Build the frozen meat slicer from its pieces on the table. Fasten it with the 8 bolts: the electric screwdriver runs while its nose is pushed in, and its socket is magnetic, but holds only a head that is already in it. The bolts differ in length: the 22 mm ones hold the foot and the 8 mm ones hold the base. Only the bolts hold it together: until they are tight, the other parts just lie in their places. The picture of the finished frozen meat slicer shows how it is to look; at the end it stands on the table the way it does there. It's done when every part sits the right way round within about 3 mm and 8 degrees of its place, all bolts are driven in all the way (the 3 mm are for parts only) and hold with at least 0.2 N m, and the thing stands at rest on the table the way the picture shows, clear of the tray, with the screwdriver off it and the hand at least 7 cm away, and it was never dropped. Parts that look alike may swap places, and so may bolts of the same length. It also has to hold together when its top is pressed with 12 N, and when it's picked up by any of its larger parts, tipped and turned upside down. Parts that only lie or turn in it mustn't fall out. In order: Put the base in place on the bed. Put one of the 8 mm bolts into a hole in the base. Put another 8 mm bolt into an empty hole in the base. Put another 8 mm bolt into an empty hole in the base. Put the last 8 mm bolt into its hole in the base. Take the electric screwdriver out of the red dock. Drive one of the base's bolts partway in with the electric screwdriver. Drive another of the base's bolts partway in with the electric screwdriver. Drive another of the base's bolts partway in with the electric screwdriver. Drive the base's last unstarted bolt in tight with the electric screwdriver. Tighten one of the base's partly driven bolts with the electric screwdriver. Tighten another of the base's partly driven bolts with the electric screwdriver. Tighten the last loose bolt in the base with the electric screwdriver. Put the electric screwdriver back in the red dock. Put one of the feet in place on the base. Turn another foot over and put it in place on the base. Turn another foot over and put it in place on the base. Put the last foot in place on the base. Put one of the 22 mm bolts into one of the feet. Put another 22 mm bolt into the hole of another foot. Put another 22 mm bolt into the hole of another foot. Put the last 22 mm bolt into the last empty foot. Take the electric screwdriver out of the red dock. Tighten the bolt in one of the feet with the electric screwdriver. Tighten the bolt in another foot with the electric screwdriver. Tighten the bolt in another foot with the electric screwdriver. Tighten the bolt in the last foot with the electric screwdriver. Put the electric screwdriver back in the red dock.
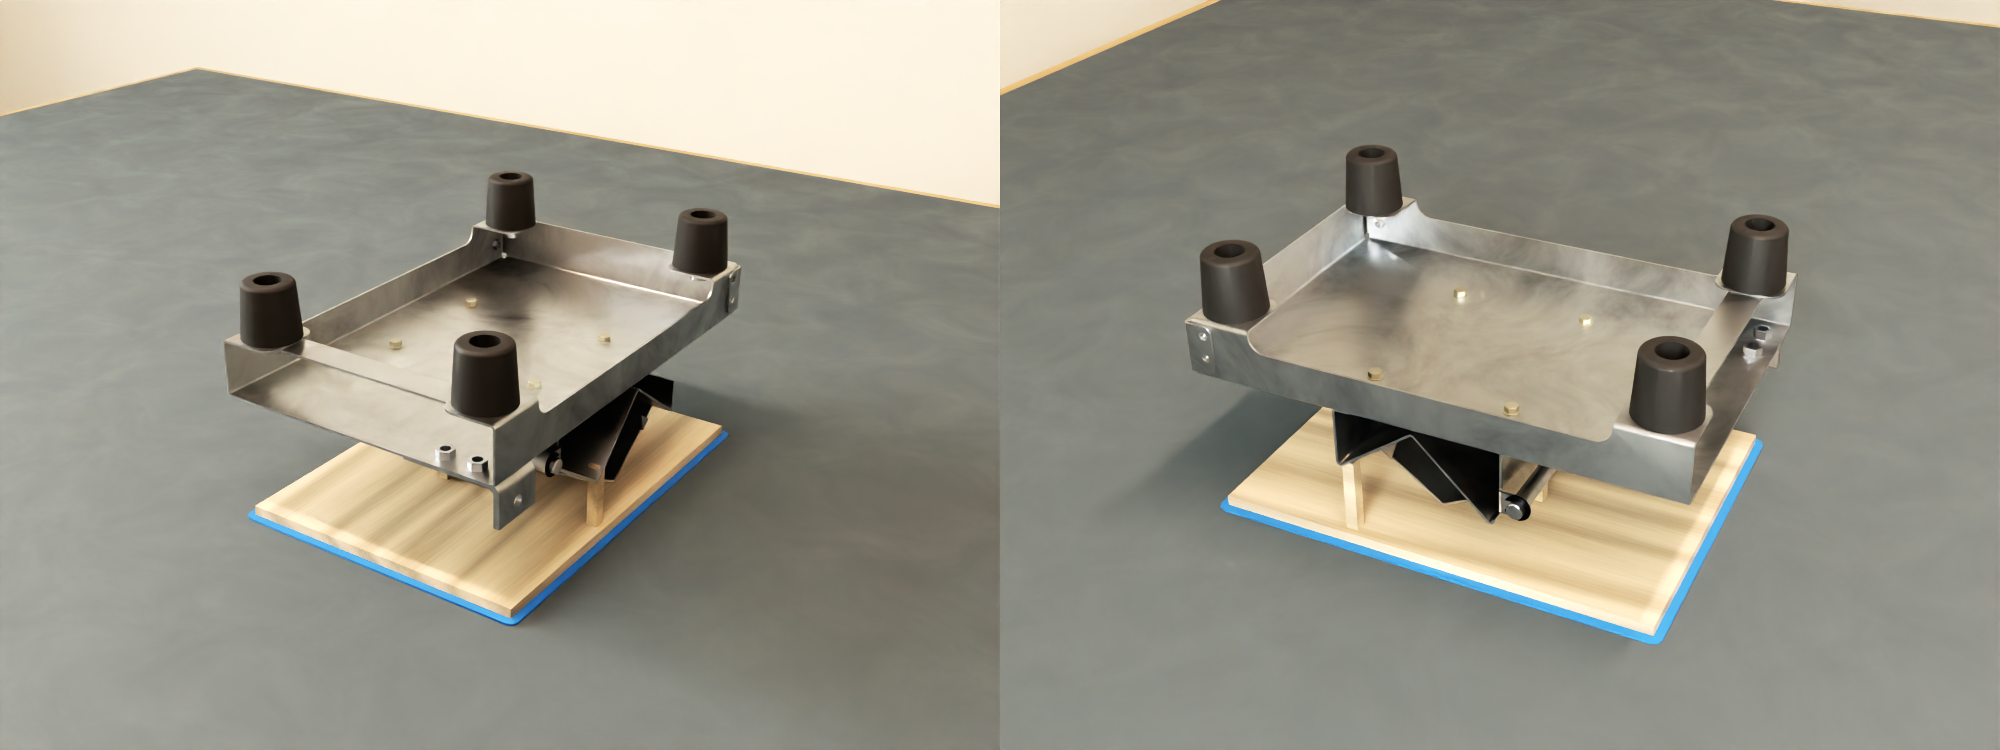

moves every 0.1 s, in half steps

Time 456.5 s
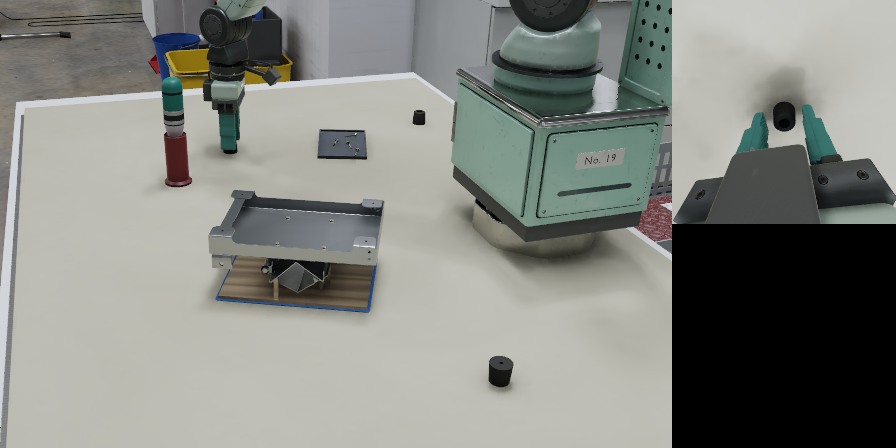C526 R452641624499600500505500600042e502526592

R500508500
hold
R500500500500500500460
R500500500500500500460
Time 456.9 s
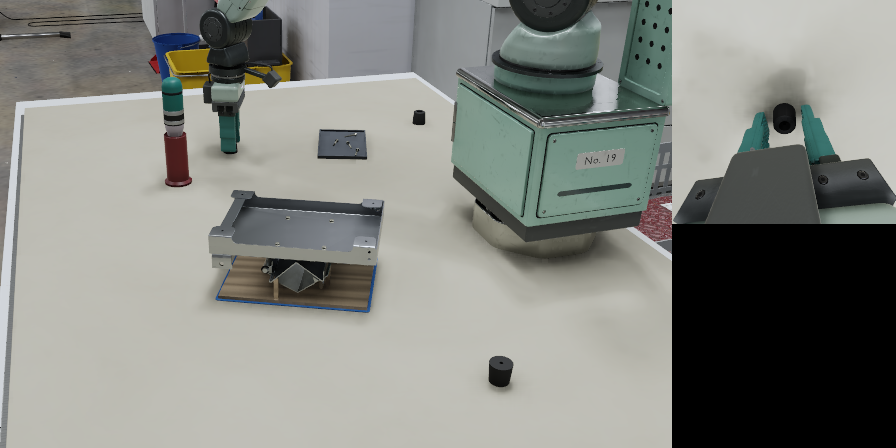C526 R452642624499600500505500600033e502527593

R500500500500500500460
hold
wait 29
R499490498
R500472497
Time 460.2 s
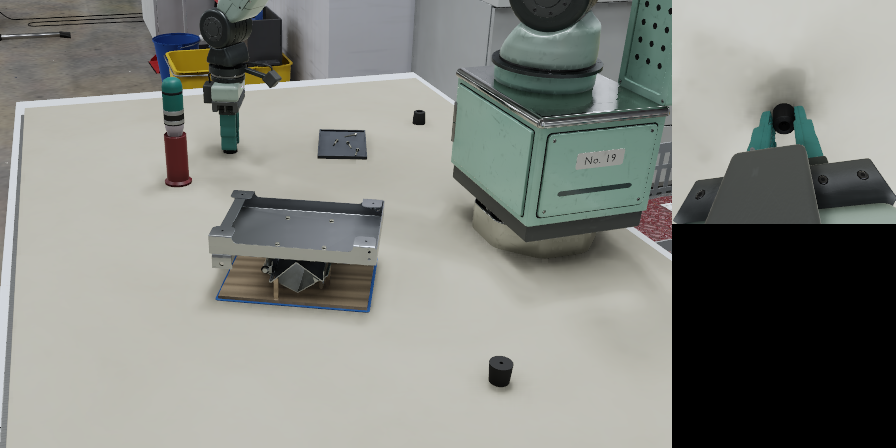C526 R452642624499600500505500600025e502526592

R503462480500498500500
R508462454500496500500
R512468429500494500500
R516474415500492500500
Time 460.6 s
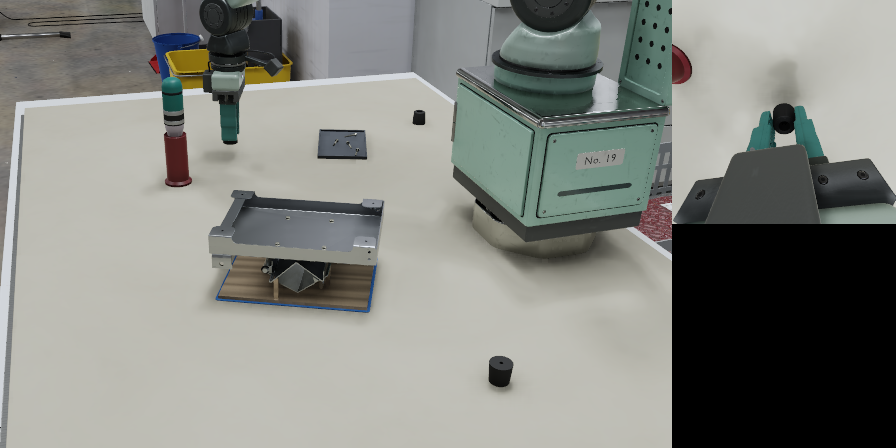C526 R454634615499600501502499600026e503516587

R516478408499490498500
R515478406499490498500
R514476402500490500500
R515476406500490500500
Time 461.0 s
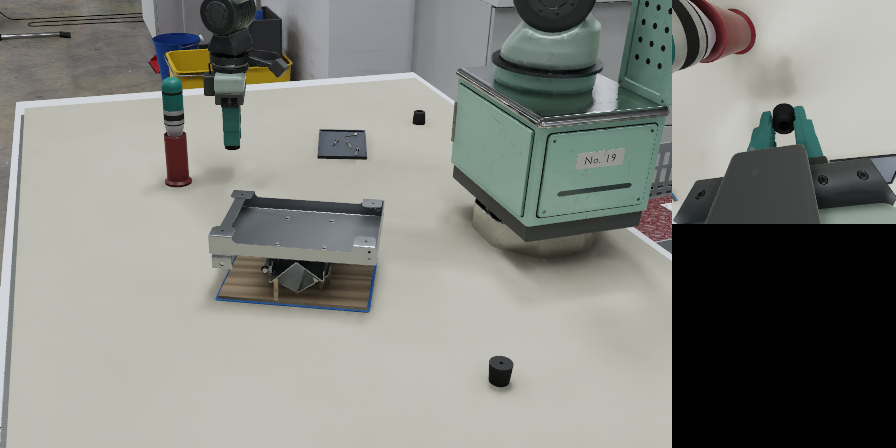C526 R457629596499600501495499600025e504506576

R514476405499490498500
R515478406499492498500
R515478406500492500500
R515476406500490500500
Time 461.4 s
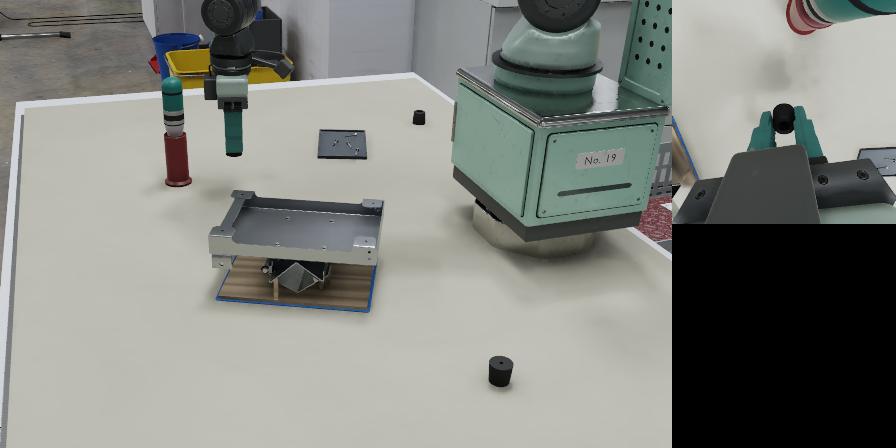C526 R460624576499600500488500599025e506499564

R515476404500490500500
R515476406500492500500
R515476404500490500500
R515478406499490498500
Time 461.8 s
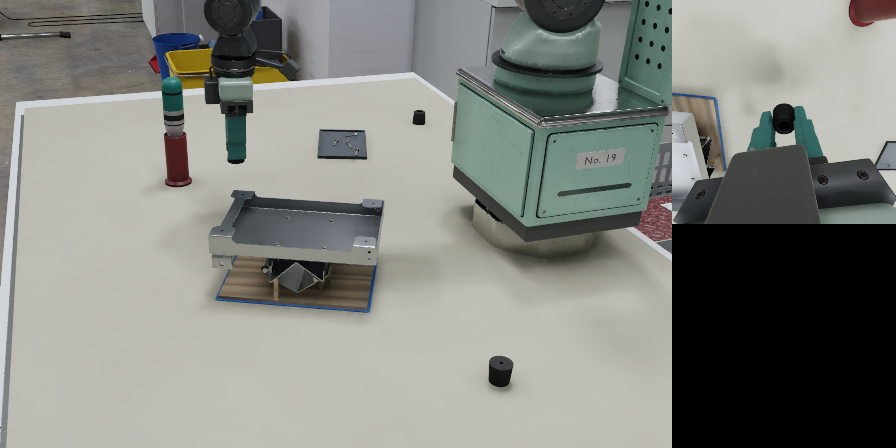C526 R463619555499600501481499598025e509492551

R515480404499490498500
R514478405500492500500
R514478409500492500500
R512480416500492500500
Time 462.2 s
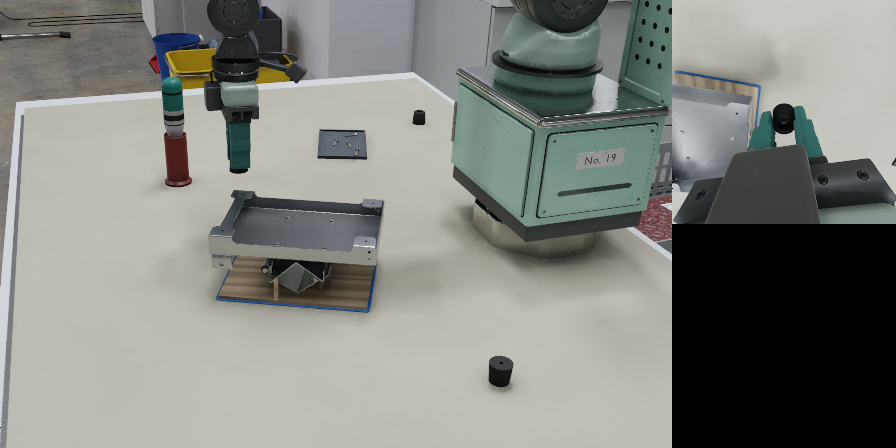C526 R466614535499600500475499597025e513489539

R509488428500492500500
R508500441500494500500
R507514460500496500500
R504524479
